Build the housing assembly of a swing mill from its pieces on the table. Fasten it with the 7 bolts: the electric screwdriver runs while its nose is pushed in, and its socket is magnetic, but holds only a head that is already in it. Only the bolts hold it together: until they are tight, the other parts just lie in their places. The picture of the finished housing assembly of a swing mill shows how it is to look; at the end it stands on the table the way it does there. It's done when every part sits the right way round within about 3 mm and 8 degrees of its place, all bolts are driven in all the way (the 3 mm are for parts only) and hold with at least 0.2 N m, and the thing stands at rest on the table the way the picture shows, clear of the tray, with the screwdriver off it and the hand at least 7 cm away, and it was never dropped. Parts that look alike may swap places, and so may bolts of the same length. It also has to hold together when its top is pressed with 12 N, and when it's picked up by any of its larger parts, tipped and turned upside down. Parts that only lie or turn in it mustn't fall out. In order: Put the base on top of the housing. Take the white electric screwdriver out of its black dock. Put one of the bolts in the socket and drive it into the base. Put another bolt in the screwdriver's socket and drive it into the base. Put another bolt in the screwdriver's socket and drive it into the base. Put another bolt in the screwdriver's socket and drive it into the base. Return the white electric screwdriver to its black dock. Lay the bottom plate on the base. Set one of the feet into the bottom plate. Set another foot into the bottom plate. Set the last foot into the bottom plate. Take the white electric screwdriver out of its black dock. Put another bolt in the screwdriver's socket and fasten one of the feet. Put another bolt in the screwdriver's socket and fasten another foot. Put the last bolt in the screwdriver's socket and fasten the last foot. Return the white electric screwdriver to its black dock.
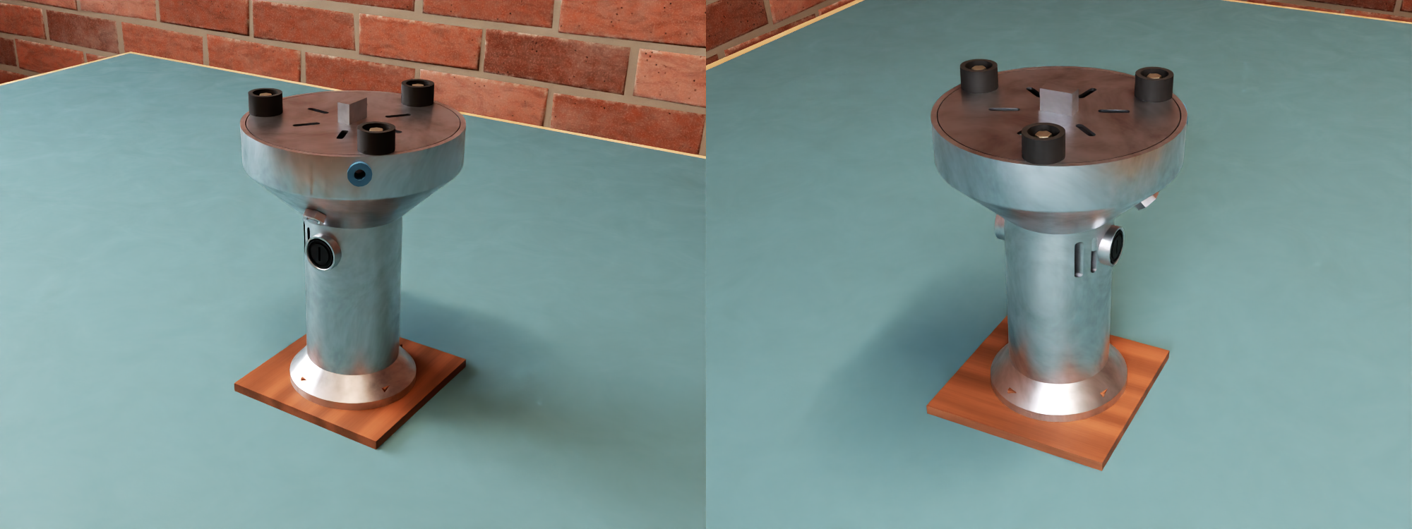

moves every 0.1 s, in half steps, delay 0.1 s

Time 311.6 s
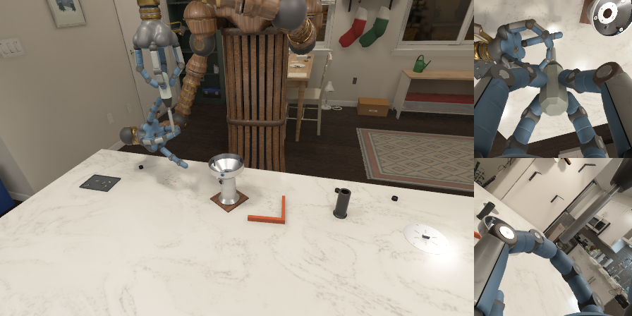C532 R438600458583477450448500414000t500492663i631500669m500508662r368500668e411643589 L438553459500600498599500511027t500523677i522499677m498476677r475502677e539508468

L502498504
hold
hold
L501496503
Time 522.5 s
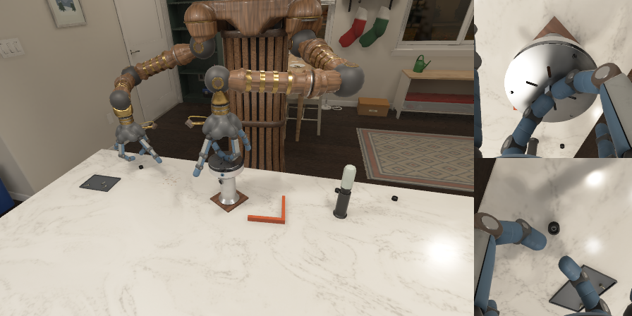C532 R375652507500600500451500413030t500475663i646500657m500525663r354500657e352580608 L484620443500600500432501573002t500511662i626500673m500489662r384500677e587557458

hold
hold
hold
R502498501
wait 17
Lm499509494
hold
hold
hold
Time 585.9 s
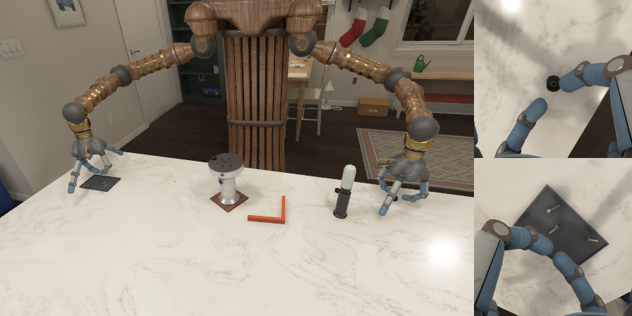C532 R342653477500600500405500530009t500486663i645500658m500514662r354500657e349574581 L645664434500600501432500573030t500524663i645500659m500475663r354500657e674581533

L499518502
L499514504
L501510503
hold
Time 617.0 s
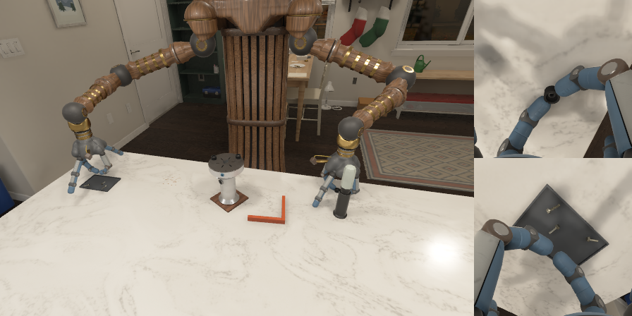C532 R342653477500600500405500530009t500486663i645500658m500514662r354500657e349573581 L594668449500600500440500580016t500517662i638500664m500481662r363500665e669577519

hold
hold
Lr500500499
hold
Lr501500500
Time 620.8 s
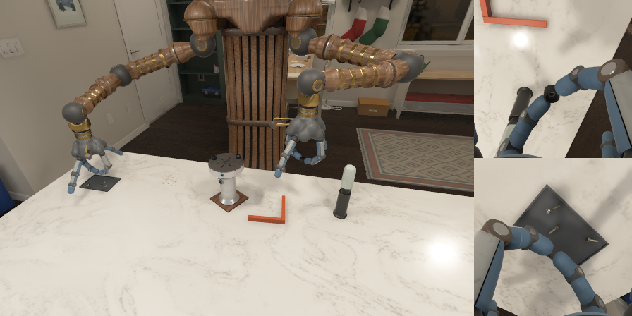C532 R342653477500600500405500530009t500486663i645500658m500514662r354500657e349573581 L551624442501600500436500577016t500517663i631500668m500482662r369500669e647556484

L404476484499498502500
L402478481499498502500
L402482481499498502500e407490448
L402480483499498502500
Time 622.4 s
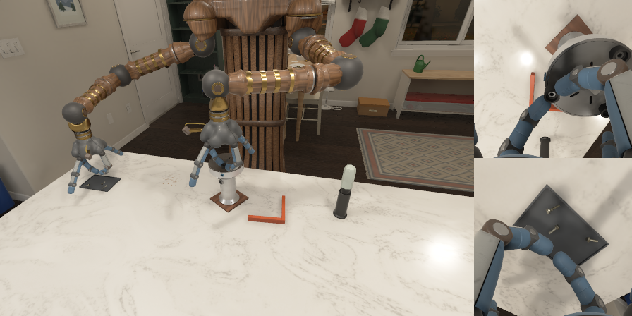C532 R342653477500600500405500530009t500486663i646500658m500514662r354500657e349573581 L484620429501600500432500573016t500517663i631500668m500482663r369500669e584551457

L503500502499500502500
hold
hold
hold
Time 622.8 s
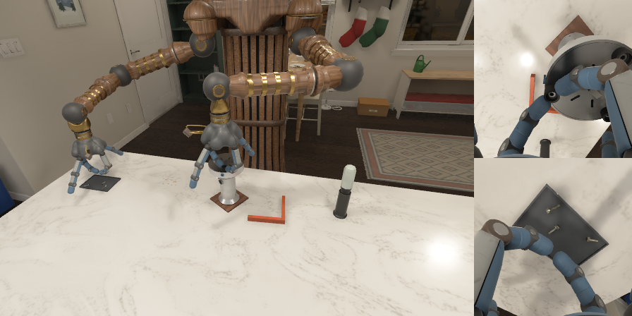C532 R342653477500600500405500530009t500486663i646500658m500514662r354500657e349573582 L484621429500600500432500573016t500517663i631500668m500482663r369500669e585552458

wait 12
Lm501503498
hold
hold
hold
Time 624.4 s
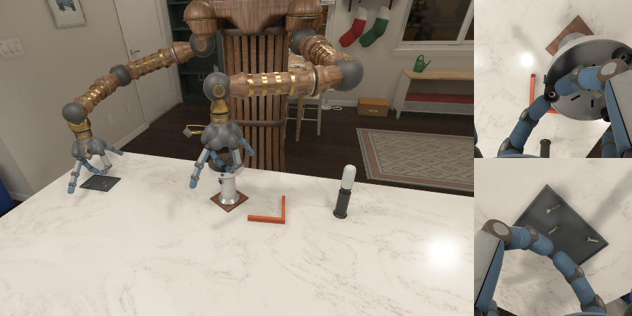C532 R342653477500600500405500530009t500486663i646500658m500514662r354500657e349573581 L484621429500600500432500573016t500517663i631500668m500482663r369500669e585552458

hold
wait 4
Lm499502499
hold
Lm499503498
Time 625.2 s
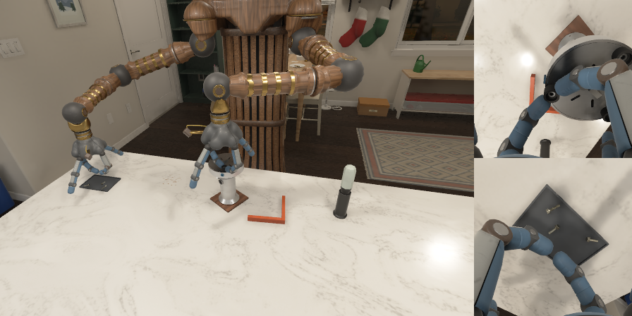C532 R342653477500600500405500530009t500486663i646500658m500514662r354500657e349573581 L484621429500600500432500573016t500517663i631500668m500482663r369500669e585552458

hold
Lm500503498
hold
hold
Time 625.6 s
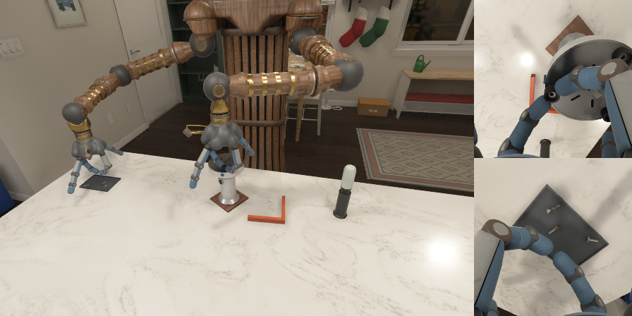C532 R342653477500600500405500530009t500486663i646500658m500514662r354500657e349573581 L484621429500600500432500573016t500517663i631500668m499482663r369500669e585552458

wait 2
L503502502
L505506503
L504506505
L502506504
L502504504
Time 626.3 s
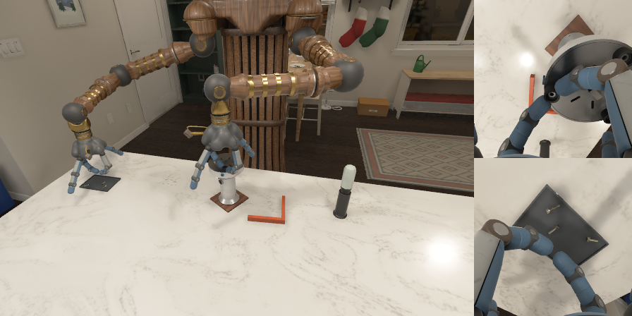C532 R342653477500600500405500530009t500486663i646500658m500514662r354500657e349573581 L484622430500600500432500573016t500517663i631500668m499482663r369500669e586553458

L503502502
hold
hold
hold
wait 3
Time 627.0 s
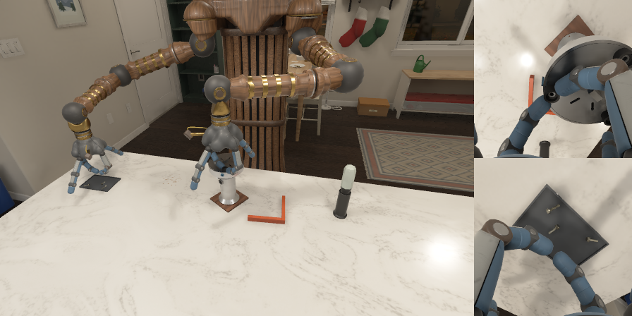C532 R342653477500600500405500530009t500486663i646500658m500514662r354500657e349573581 L484623430500600500432500573016t500517663i631500668m500482662r369500669e586554458

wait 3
Lm501502499
Lt500499499
Lt500499500m500501500
Lt500501500m499499500
Lt500502500m499498500
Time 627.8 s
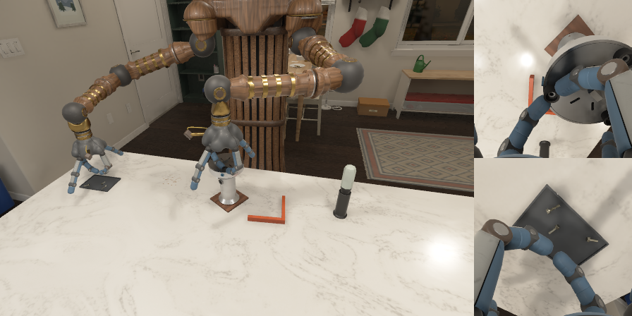C532 R342653477500600500405500530009t500486663i646500658m500514662r354500657e349573581 L485623430500600500432500573016t500517663i631500668m500482663r369500669e586554458

Lt500503500m500497500
L501500503t500503500m500497500
Lt500506500i504500497m500494500r496500497
Lt500507501i509500494m500494501r491500493
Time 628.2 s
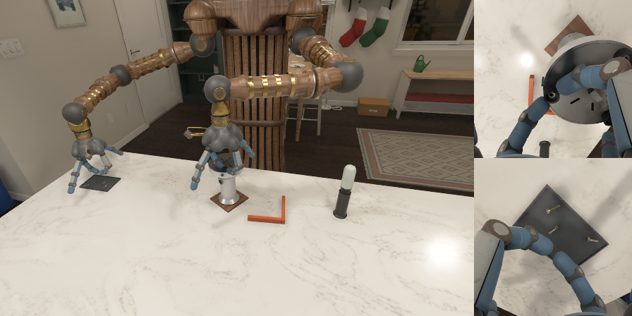C532 R342653477500600500405500530009t500486663i646500658m500514662r354500657e349573581 L484623430500600500432500573021t500520662i631500668m500479662r369500669e586554458

Lt500506501i509500494r489500492
Lt500504501i508500494r490500492
L503496502t500503501i507500495
L502486501m501498501r498500498
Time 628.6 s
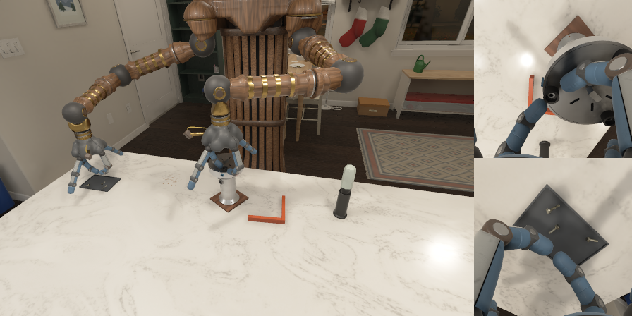C532 R342653477500600500405500530009t500486663i646500658m500514662r354500657e349573581 L484623430500600500432500573032t500526662i640500662m500475662r357500660e585554458

L502468501t500500501i503500497m500500501r496500496
L500448500t500498500i501500499m500501500
L500434500t500497500
L501432503e489464498
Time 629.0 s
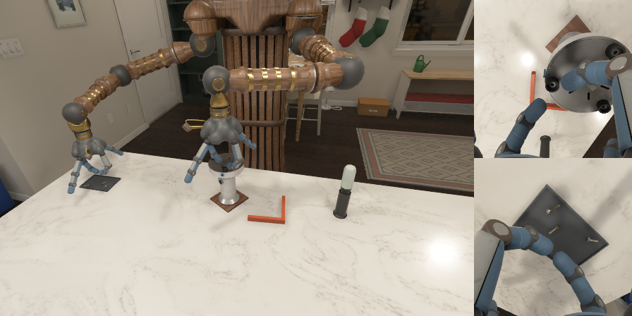C532 R342653477500600500405500530009t500486663i646500658m500514662r354500657e349573581 L484615430500600500432500573033t500526663i646500658m500474663r358500661e585551457

Re501502491 L502440504
L503458502e491476499
Re500508493 L503476502
Le491490499
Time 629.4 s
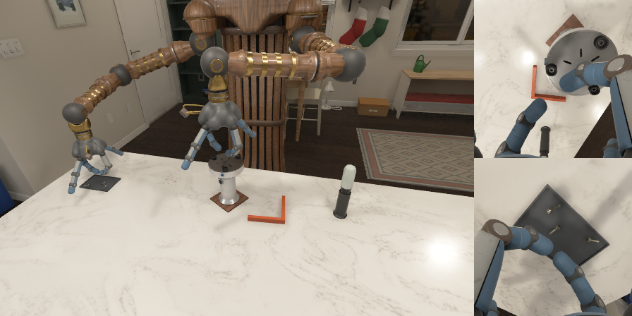C532 R342653477500600500405500530009t500486663i646500658m500514662r354500657e350572581 L484604430500600500432500573031t500525663i646500657m500475663r358500661e585545457

L503500502
hold
hold
hold
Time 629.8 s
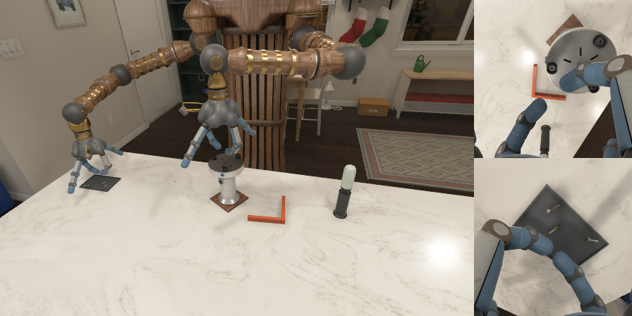C532 R342653477500600500405500530009t500486663i646500658m500514662r354500657e350572581 L484603430500600500432500573031t500525663i646500657m500475663r358500661e585543457

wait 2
Lt500501500
Lt500512509i494500505m500488509r501500501
Lt500538519i482500513m500461519r513500509
Lt500558518i471500518m500433517r524500514
Lt500560508i470500516m500432507r525500514
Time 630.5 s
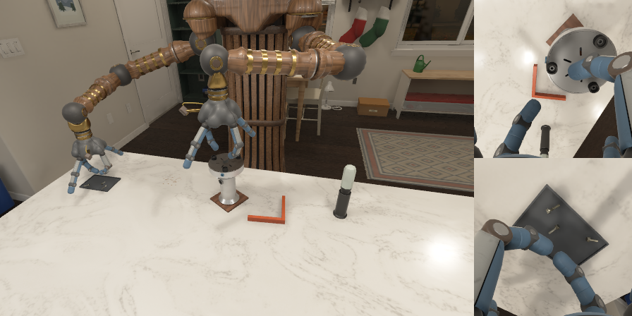C532 R342653477500600500405500530009t500486663i646500658m500514662r354500657e350572581 L484603430500600500432500573079t500550678i635500666m500451678r365500667e585543457

Lt500547498m500456498r520500509
Lt500528495m500476495
hold
hold
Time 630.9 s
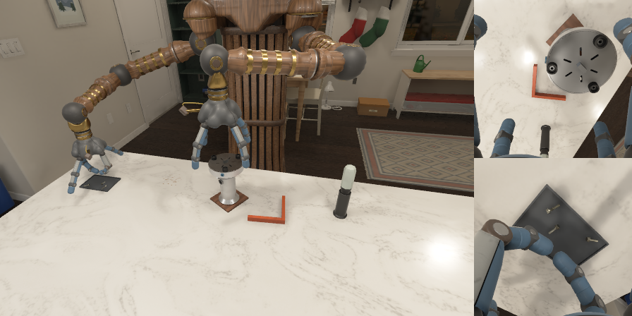C532 R342653477500600500405500530009t500486663i646500658m500514662r354500657e350572581 L484603430500600500432500573195t500608680i611500678m500394680r389500678e585543457

hold
hold
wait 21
L506498502500504500500
L513498499500508500500
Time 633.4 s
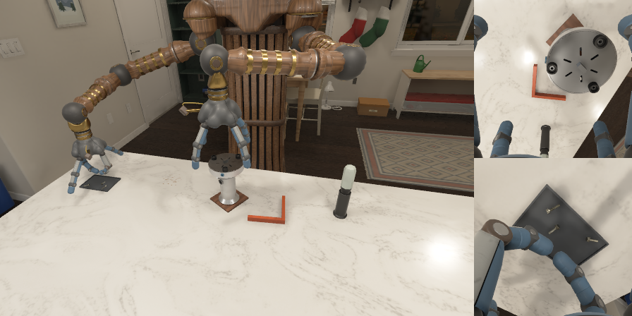C532 R342653477500600500405500530009t500486663i646500658m500514662r354500657e350572581 L484603430500600500432500573195t500610679i610500678m500390679r390500679e585543457

L524498497500516500500t500496500i497500500m500502500r503500500
L537498496500524500500t500492503i488500504m500511504r511500504
L547498496500530500500t500485504i478500506m500522506r522500506
L552496495500534500500t500477505i465500506m500535506r535500506
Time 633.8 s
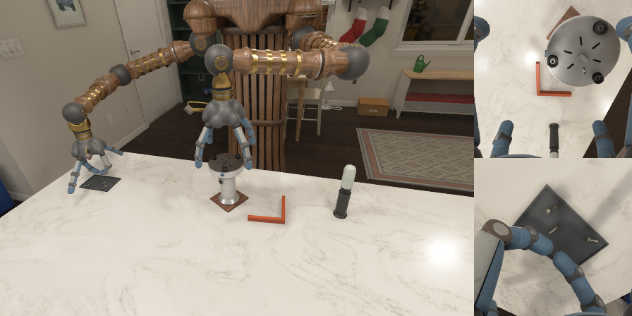C532 R342653477500600500405500530009t500486663i646500658m500514662r354500657e350572581 L488603429500600500441500581193t500606679i606500679m500393680r393500679e589544457

L552496495500536500500e540498506
Re501502491 L553496498500536500500t500483501i473500500m500527500r527500500
L554494499502536501500t500492498i489500498m500511498r510500498
L557492498500536500500t500487497i485500496m500515496r515500496
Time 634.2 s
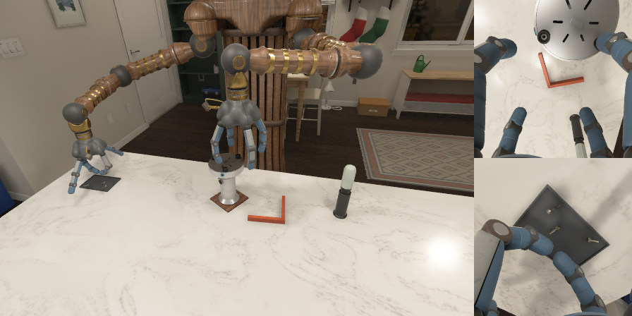C532 R342653477500600500405500530009t500486663i646500658m500514662r354500657e350573582 L500603428500600499465501594134t500583684i571500685m500428685r428500685e599543459

L559500499501536498500t500500496i507500495m500493495r493500495
L558496497501536498500t500503497i515500496m500485496r486500496
L557496495500536500500t500500497i511500497m500489497r489500497
L555496494500536500500t500502499i510500499m500491499r491500499
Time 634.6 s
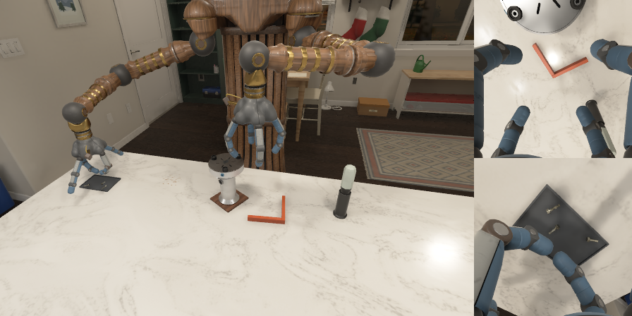C532 R342653477500600500405500530009t500486663i646500658m500514662r354500657e350572581 L512602427500600500493500600126t500577680i569500680m500431680r431500680e610543462

L555496494501536498500t500503499i506500499m500494499r494500499
L552496495501538498500t500506500i508500500m500492500r492500500e533496513
L552496495500536500500t500501500i501500500m500499500r499500500
L554494496500536500500t500498500m500501500
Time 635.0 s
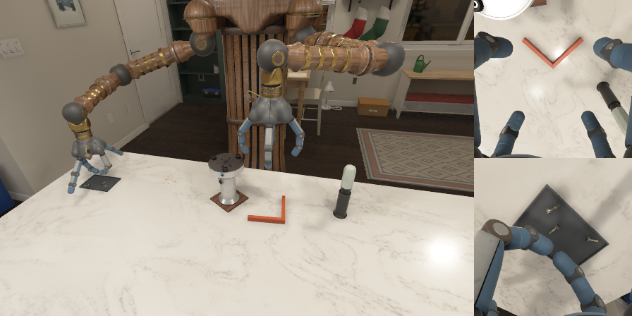C532 R342653477500600500405500530009t500486663i646500658m500514662r354500657e350573581 L523601425500600500521500598139t500580679i579500679m500421679r421500679e619543466

L554496496500536500500t500494500i495500500m500504500r505500500
L552498495500536500500i495500500m500504500r505500500e530498516
L553496493500536500500t500496500i495500500m500505500r505500500
L555494494500536500500t500495500i495500500m500505500r505500500
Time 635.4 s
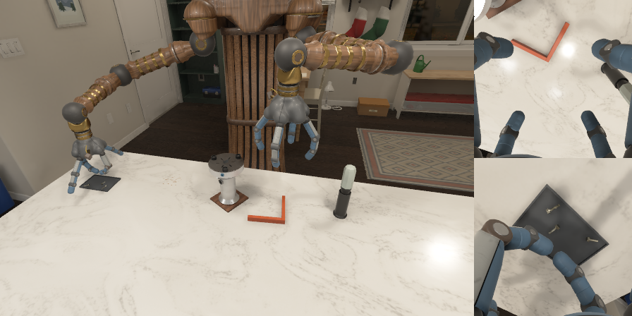C532 R342653477500600500405500530009t500486663i646500658m500514662r354500657e350572581 L534601424500600500548500588133t500575679i576500679m500423679r424500679e628544470

L556498497501536498500i495500500m500505500r505500500
L554496496501536498500t500496500i495500500m500505500r505500500
L553496498500536500500t500495500i495500500m500509500r505500500
L554496499500536500500t500495500i495500500m500505500r505500500e532496520
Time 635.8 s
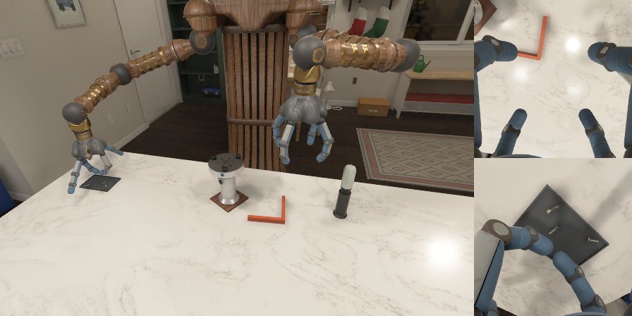C532 R342653477500600500405500530009t500486663i646500658m500514662r354500657e350571581 L546600423500600500570500571122t500571679i571500679m500429679r429500679e636544475

L557496498498536499500t500491500i491500500m500508500r509500500
L556494497498538499500t500495500i495500500r505500500
L554494496500538500500t500492500i492500500m500510500r509500500
L554500496501536498500t500495500m500505500r505500500
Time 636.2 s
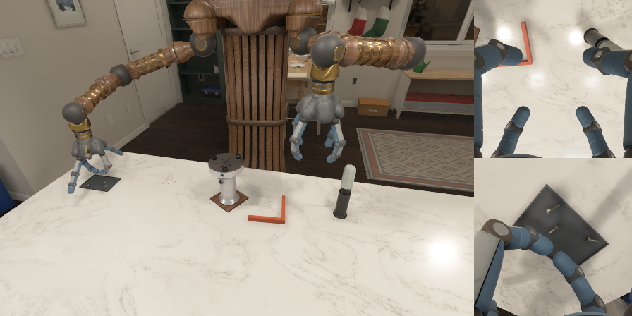C532 R342653477500600500405500530009t500486663i646500658m500514662r354500657e350573581 L558599422500600499588500548106t500562679i563500679m500437679r437500679e644543480

L552500495501536498500t500491500i490500500m500506500r510500500e522496518
L551498496500536500500t500495500i495500500m500506500r506500500
L553496498500536500500t500495500i491500500m500511500r509500500
L554496496500536500500t500495500i495500500m500506500
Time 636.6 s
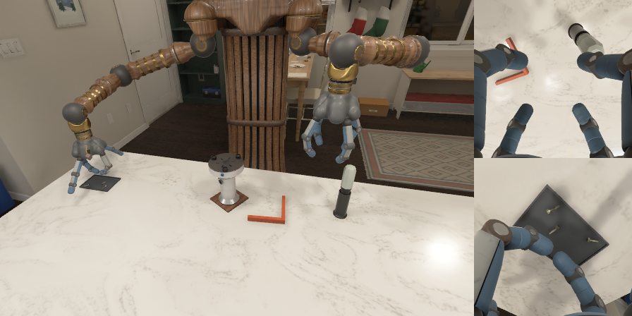C532 R342653477500600500405500530009t500486663i646500658m500514662r354500657e349573581 L569599420500600500598500522090t500554679i555500679m500444679r446500679e650543485

L554500496500536500500t500490500i490500500m500506500r506500500e521498519
Re503494492 L555502494500536500500t500495500i495500500m500506500r506500500
L551510494498532499500t500495500i495500500r506500500
L539526496498526499500t500495500i494500500m500506500r506500500
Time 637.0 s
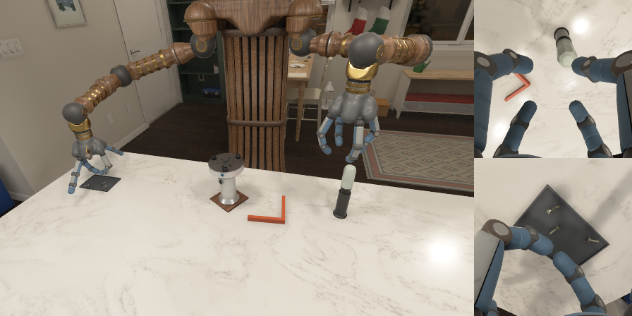C532 R342653477500600500405500530009t500486663i646500658m500514662r354500657e349573581 L580599419500600500600500494073t500545679i546500679m500453679r453500679e655543490

L524538500500516500500t500497499i495500498m500505498r504500498
L510530500t500490497i484500495m500516495r515500495
L503520502t500483494i476500490m500525490r525500490
Lt500484494i479500491m500522491r522500491
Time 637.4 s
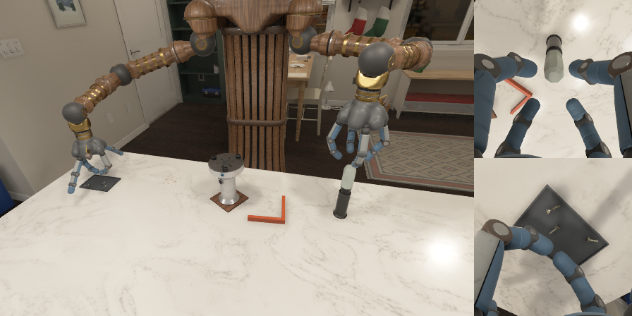C532 R342653477500600500405500530009t500486663i646500658m500514662r354500657e350572581 L586606418500600500598500480059t500540678i539500677m500461677r461500677e658546493

Lt500507503i510500504m500489504r490500504
hold
hold
L502500501
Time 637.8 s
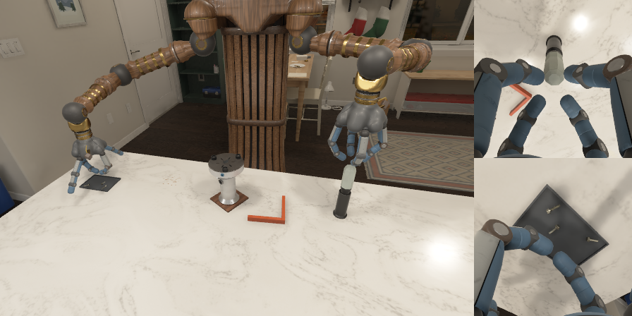C532 R342653477500600500405500530009t500486663i646500658m500514662r354500657e350572581 L586607418500600500598500481051t500537678i533500676m500467676r467500676e658547493

hold
hold
hold
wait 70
L501508503500498500500
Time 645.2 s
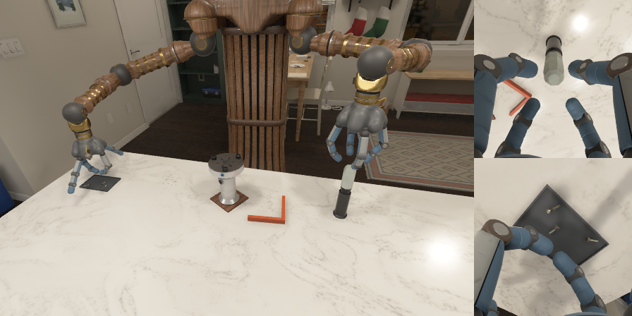C532 R342653477500600500405500530009t500486663i646500658m500514662r354500657e350572581 L586607418500600500598500481062t500541679i540500678m500459679r460500678e658547493

L500522500500496500500
L500536500500492500500
L502548501497488501500
L503550499497490501500
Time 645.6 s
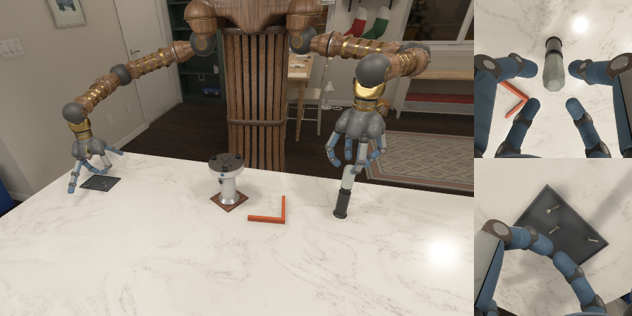C532 R342653477500600500405500530009t500486663i646500658m500514662r354500657e350572581 L586613418500600500599500485062t500541679i540500678m500459679r460500678e658550493

L502540501
L502530501500498500500
L502524501
L502514501
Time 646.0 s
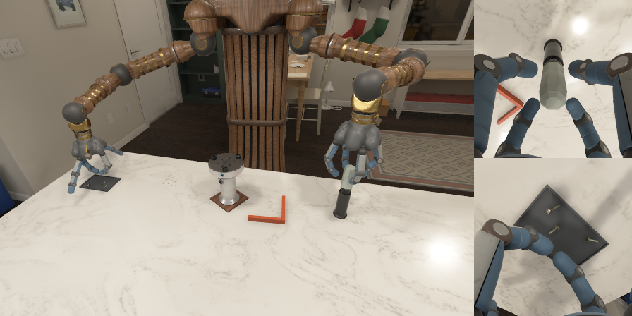C532 R342653477500600500405500530009t500486663i646500658m500514662r354500657e350572581 L586622418500600500599500489062t500541679i540500678m500459679r460500678e657556494

hold
L501500503
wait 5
Lt500494500i496500500m500505500r505500500
Lt500489500i490500500m500510500r510500500
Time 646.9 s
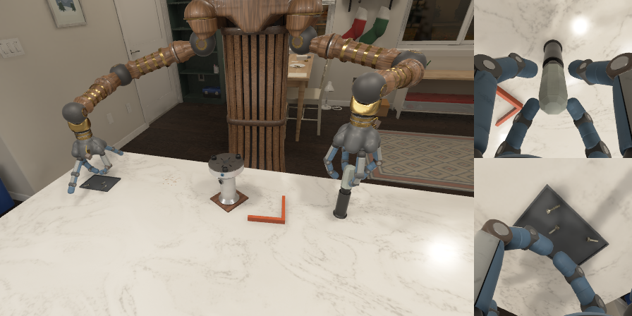C532 R342653477500600500405500530009t500486663i646500658m500514662r354500657e350572581 L586623418500600499599500489062t500541679i540500678m500459679r460500678e657557494

Lt500488500i489500500m500511500r511500500
Lt500488500i489500500m500512500r512500500
Lt500488500i489500500m500512500r512500500
Lt500488500i488500500m500512500r512500500
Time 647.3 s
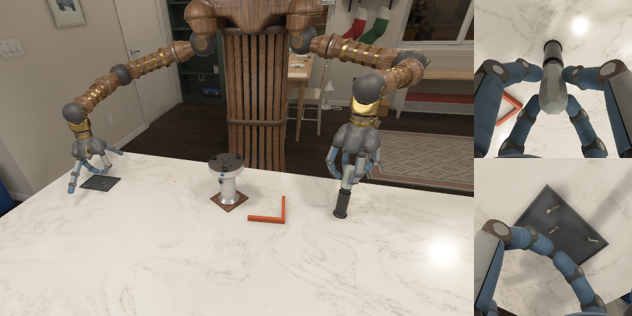C532 R342653477500600500405500530009t500486663i646500658m500514662r354500657e350572581 L586623418500600499599500489038t500528679i530500679m500470679r470500679e657557494

Lt500499500m500506500r508500500
Lt500491494i488500493m500514492r512500493
Lt500482487i476500483m500527482r525500483
Lt500475484i468500477m500534476r533500476
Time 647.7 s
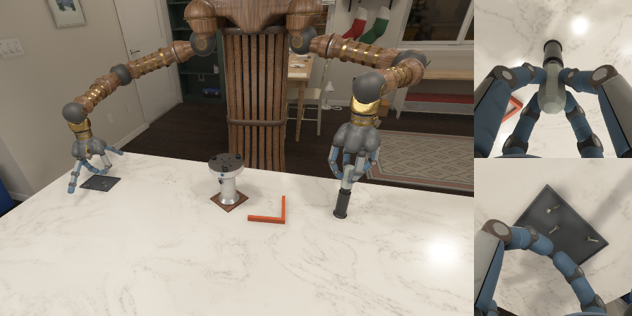C532 R342653477500600500405500530009t500486663i646500658m500514662r354500657e350572581 L586623418500600499599500489030t500524680i525500681m500475681r476500681e657557494

Lr532500478
Li469500480
hold
hold
hold
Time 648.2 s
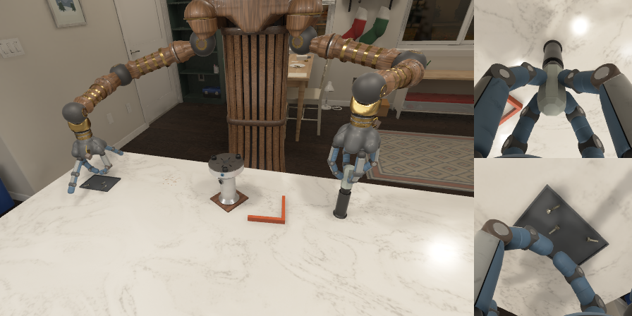C532 R342653477500600500405500530009t500486663i646500658m500514662r354500657e350572581 L586623418500600499599500489027t500522678i524500678m500476679r477500678e657557494

Lt500477486
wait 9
L501494503e498492496
L501482503
L501466503
L498442503
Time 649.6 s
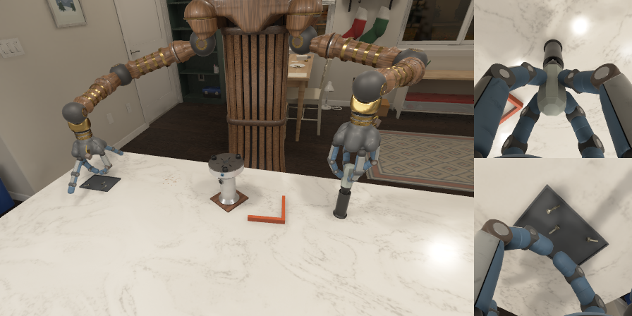C532 R342653477500600500405500530009t500486663i646500658m500514662r354500657e350572581 L586621418500600499599500489027t500522678i524500678m500476679r477500678e658556494

L496424502
L498408503e495448487
L496396502
L487394505
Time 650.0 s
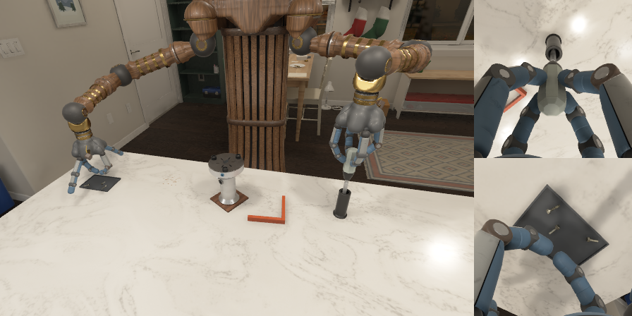C532 R342653477500600500405500530009t500486663i646500658m500514662r354500657e349573581 L585605418500600499599500489027t500522678i524500678m500476679r477500678e658548493

L470400508e477434477
L451416515503502499500e473412476
L435428521e466422472
L420446525
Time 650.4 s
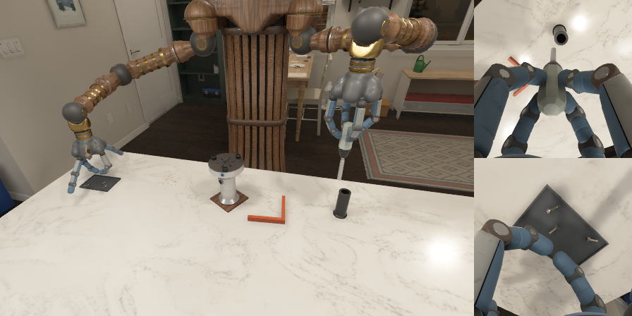C532 R342653477500600500405500530009t500486663i646500658m500514662r354500657e350572581 L577584420501600500599499488027t500522678i524500678m500476679r477500678e654533490

L410460525e450474460
L409466527502502501500
L407464528e444476461
L407462528499502502500
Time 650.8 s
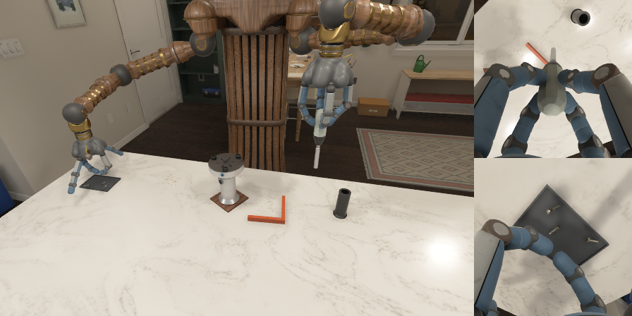C532 R342653477500600500405500530009t500486663i646500658m500514662r354500657e350573581 L557576425501600500599500488027t500522678i524500678m500476679r477500678e645525482

L409464527
L411464526500502500500e434476462
L411466526
L413464527501502503500e430474468
